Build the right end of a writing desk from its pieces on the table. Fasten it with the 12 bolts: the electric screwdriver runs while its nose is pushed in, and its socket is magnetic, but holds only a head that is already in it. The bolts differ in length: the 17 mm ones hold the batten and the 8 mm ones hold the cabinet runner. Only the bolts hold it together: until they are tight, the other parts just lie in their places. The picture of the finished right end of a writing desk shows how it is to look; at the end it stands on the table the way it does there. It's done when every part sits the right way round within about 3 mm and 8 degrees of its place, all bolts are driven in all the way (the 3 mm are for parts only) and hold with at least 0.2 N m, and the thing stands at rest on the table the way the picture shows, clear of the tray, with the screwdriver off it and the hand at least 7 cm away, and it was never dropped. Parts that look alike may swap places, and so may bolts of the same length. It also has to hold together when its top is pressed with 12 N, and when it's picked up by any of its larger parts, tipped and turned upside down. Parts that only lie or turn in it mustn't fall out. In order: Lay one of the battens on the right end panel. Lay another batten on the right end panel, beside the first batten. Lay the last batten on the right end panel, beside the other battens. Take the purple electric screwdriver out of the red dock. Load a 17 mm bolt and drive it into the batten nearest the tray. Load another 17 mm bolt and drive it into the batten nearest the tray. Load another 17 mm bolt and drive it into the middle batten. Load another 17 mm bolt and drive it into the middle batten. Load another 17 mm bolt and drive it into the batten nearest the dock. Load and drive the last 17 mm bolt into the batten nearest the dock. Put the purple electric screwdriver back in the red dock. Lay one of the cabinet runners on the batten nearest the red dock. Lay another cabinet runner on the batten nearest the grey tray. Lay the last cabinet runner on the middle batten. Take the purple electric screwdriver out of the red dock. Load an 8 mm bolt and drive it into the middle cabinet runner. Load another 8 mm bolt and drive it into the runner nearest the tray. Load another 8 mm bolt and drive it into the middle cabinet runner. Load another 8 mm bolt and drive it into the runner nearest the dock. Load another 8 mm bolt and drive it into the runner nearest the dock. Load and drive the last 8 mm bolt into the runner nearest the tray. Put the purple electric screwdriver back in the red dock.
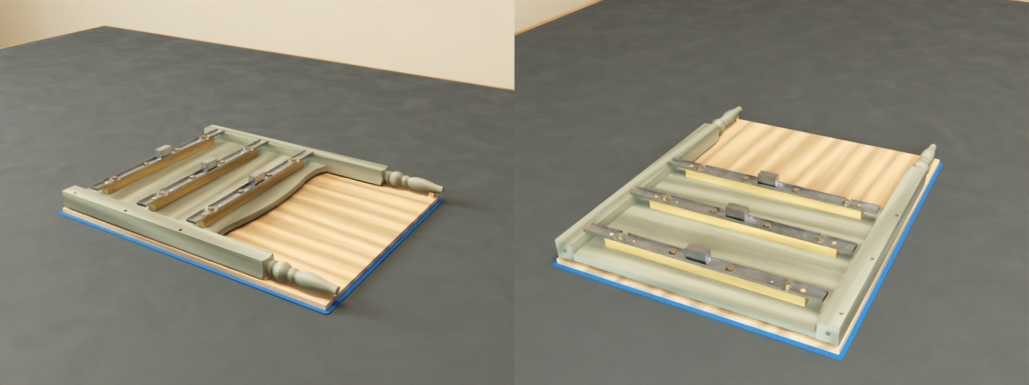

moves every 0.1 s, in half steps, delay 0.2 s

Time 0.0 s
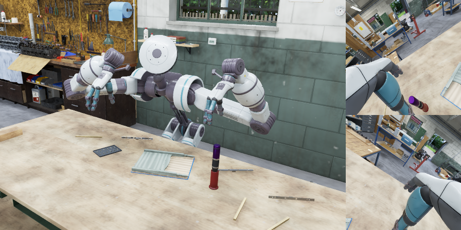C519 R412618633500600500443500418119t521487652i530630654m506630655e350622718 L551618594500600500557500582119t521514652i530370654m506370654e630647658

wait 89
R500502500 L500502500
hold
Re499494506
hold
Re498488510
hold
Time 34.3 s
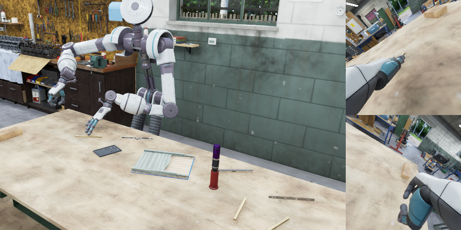C519 R292674793499600500430499429007t524539633i527578635m509554593e284591922 L374710766500600500544500590035t572372592i538323620m506310626e499680798

L498508499
L498508499
L500508500
hold
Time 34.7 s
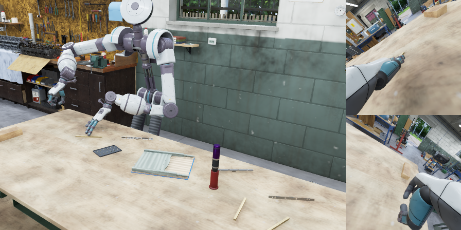C519 R292674793499600500430499429007t524539633i527578635m509554593e284591922 L374711766500600500544500590035t572372592i538323620m506310625e499680799

L500500500500500500500
Lm500502502
Lm500502502
hold
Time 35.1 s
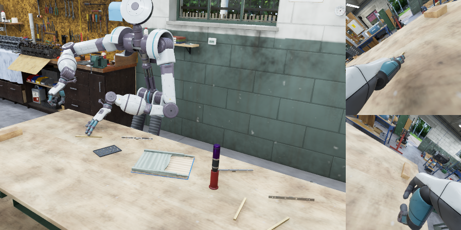C519 R292674793499600500430499429007t524539633i527578635m509554593e284591922 L374711766500600499544501590035t572372592i538323620m506310625e499680799

L500500500
Lm500502502
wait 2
L502502501m500502502
L501504498m500502503
L500502496
L500502491
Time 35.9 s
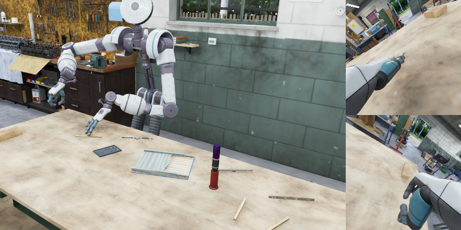C519 R292674793499600500430499429007t524539633i527578635m509554593e284591922 L374711766500600499544501590035t572372592i538323620m506310625e499680799

L500504489503500499500
L499504487
L499504487
L500502489m500502502
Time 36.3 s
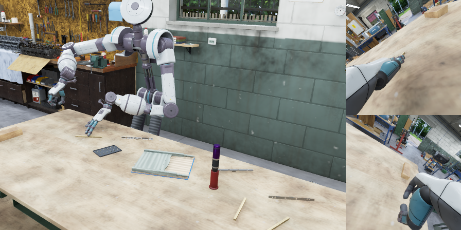C519 R292674793499600500430499429007t524539633i527578635m509554593e284591922 L374711764500600499544501590035t572372592i538323620m507310626e499680798

L500502491
L498502490
L499502488
L500500489
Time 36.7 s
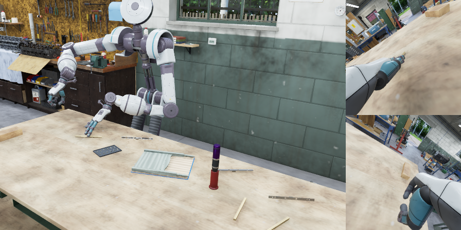C519 R292674793499600500430499429007t524539633i527578635m509554593e284591922 L374712762500600499544501590035t572372592i538323620m506311626e499680797

L500500489
L500502491m500499499
hold
hold
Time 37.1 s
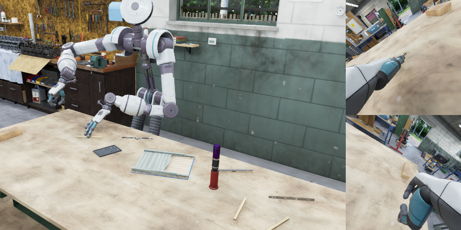C519 R292674793499600500430499429007t524539633i527578635m509554593e284591922 L374712759500600500544500590034t572372592i538323620m506312627e499680796

Lm500499499
hold
L500500500i500500499
L501496498
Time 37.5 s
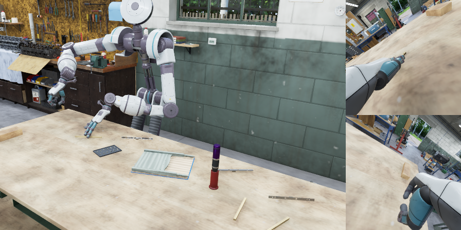C519 R292674793499600500430499429007t524539633i527578635m509554593e284591922 L374712759500600500544500590035t572372592i538322619m506311626e499680796

L500490496i500501500
L500486496i500500501
L500482496i500500501
L500476496
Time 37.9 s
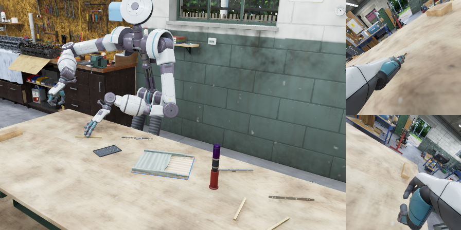C519 R292674793499600500430499429007t524539633i527578635m509554593e284591922 L374711759500600500544500590035t572372592i538323619m506310626e499680796

L499470497
L500480500
Li500500499
hold
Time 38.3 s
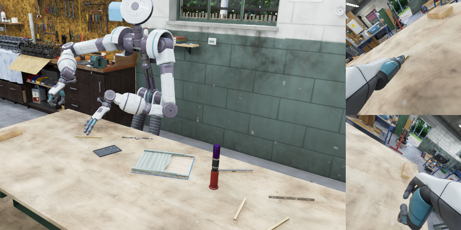C519 R292674793499600500430499429007t524539633i527578635m509554593e284591922 L374705758500600500544500590035t572372592i538323620m506310626e497679795

hold
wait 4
L500498500
L498494495500502500500
L494488489500504500500
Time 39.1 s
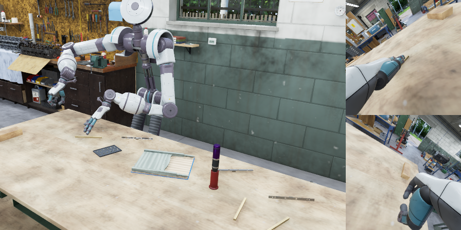C519 R292674793499600500430499429007t524539633i527578635m509554593e284591922 L374705758500600500544500590035t572372592i538323619m506310626e497679795

L486482472500508500500
L480478458500512500500e486484454
L472476441500518500500
L468476431502522501500
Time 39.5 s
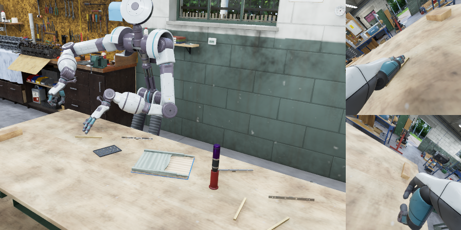C519 R292674793499600500430499429007t524539633i527578635m509554593e284591922 L372702754500600500548500588035t572372592i538323619m506310626e495678789

L465478427502522501500
L462478428502522501500
L466480434499522502500
L471484443499518502500
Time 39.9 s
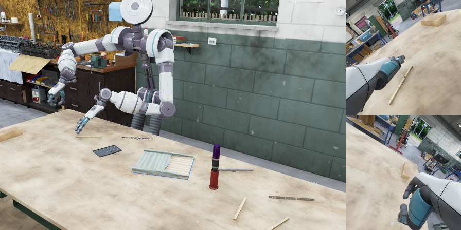C519 R292674793499600500430499429007t524539633i527578635m509554593e284591922 L366698742501600500559499581035t572372592i538323619m506310626e492674779

L481490460501512503500
L487492475502508501500e495486476
hold
L497498497
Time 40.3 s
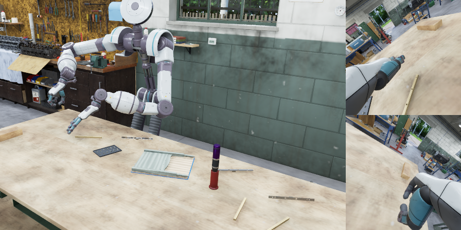C519 R292674793499600500430499429007t524539633i527578635m509554593e284591922 L360694729501600501570499572035t572372592i538323619m506310626e487668768

L500500500499500502500
hold
hold
hold
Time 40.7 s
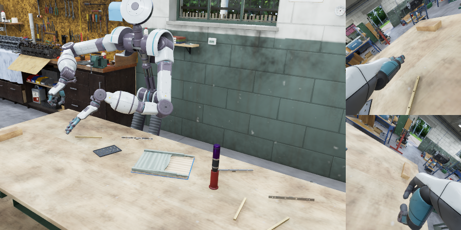C519 R292674793499600500430499429007t524539633i527578635m509554593e284591922 L359694728500600500570499571035t572372592i538323619m506310626e488668768

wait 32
Lt507504502i498503504m500504504
Lt526529518i493515516m499531521
Lt524565541i488526523m499596523
Lt493598557i488536526m501625480
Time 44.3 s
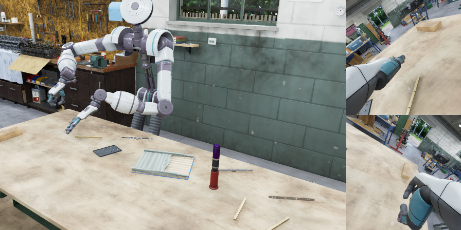C519 R292674793499600500430499429007t524539633i527578635m509554593e284591922 L359694728500600500570500571035t580377595i535327624m506318633e488668768

Lt437612547i491534520m503599446
Lt427583524i495524511
Lt451548504i498512505
Lt482520496m501502492
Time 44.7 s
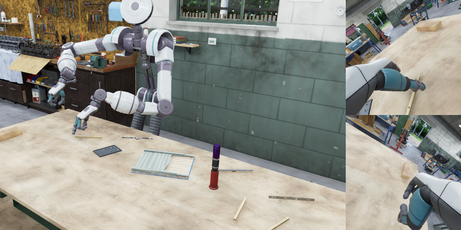C519 R292674793499600500430499429007t524539633i527578635m509554593e284591922 L359694728500600500571500571068t546494656i522367651m508444601e488668768

Lt491508497m500501497
hold
L500500500500498500500t495496501i500503501
L499500502500496500500t498492502i499506502
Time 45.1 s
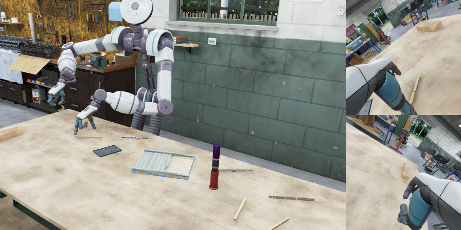C519 R292674793499600500430499429007t524539633i527578635m509554593e284591922 L359694728500600500570500571085t523513652i522370653m508446593e488668768

L501502503500492500500t500489502i500509502
L503504503500486500500t500488500i500510501
L503506503497482501500t500490499i500510500
L505506504497478501500t499492499i500507499
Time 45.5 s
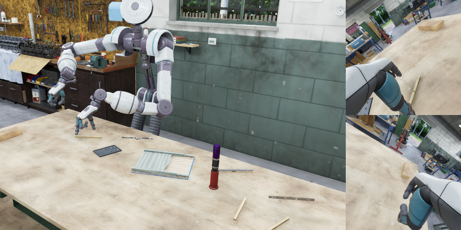C519 R292674793499600500430499429007t524539633i527578635m509554593e284591922 L360694729500600501566500575068t522502654i522381656m508446593e487669770

L505508504497474501500t500492500i500507499
L503508503497472501500t500491500i500508500
L505508502496472498500t501490495i500510496
L505508504496474498500t501489488i500510491
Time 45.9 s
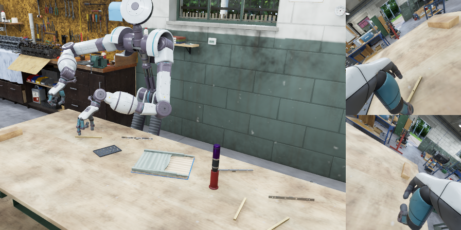C519 R292674793499600500430499429007t524539633i527578635m509554593e284591922 L360696730499600499551501586053t522492653i522391655m508446593e484672776

L505506504497474501500t502490484i502510485
L505508504497474501500i503509484e482510520
L505508504498474499500t501494490i503509489
L503508503496474498500t500492495i502509495
